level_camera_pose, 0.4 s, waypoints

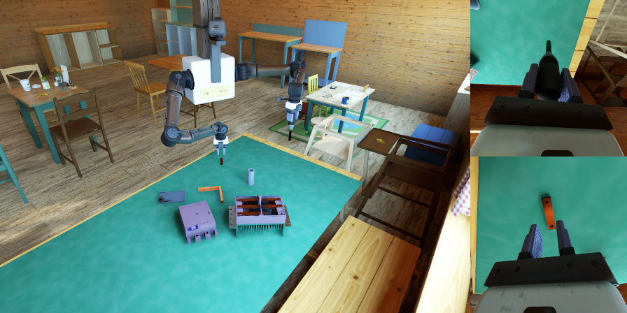R -89 950 1595, 0 100 -1, 100 0 6, 28. L 342 678 1536, 0 100 0, 74 0 67, 37. Base. Camera 1024, 0 53 85, 100 0 0
R478738649500600499600500506028 L586669634500600500574500567037 B500500500

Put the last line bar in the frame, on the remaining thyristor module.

R478752649500600499600500507028 L586669634500600500574500567000
